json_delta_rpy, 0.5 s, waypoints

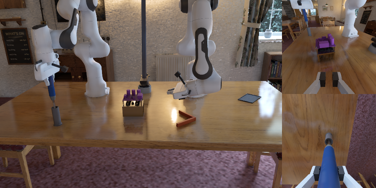R 561 -439 249, 0 2 -100, 100 0 0, 32. L 405 186 141, -17 -96 -22, -98 17 0, 13. Camera 1678 177 585, -93 -12 -34, -11 99 -4

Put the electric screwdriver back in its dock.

{"right": {"position": {"x": 0.2, "y": 0.0, "z": -38.1}, "rotation": {"roll": -0.9, "pitch": -0.2, "yaw": 0.1}, "grip": 0.00}, "left": {"position": {"x": -0.2, "y": 0.1, "z": -0.1}, "rotation": {"roll": -0.2, "pitch": 0.4, "yaw": -0.1}}}
